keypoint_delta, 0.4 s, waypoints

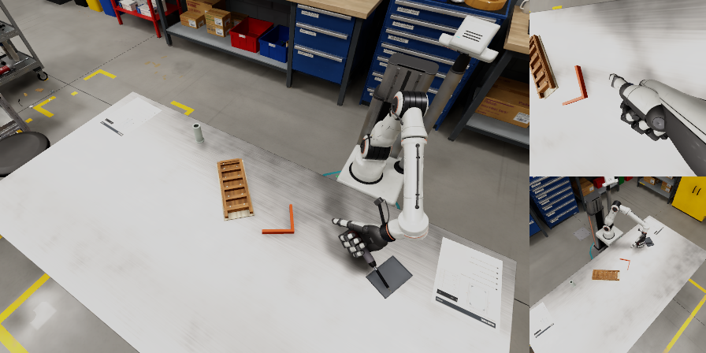R 251 1019 480, -88 36 -32, 12 80 58, 0, tips 92 136 114, 31 54 86, 7 51 77, -17 52 68, -40 54 86. Base. Camera 1847, 0 78 63, 100 0 0

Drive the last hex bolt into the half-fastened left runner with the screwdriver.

R494496507501502500502502500t500500500i500503498m500503502r500500499l500502498 B500500500
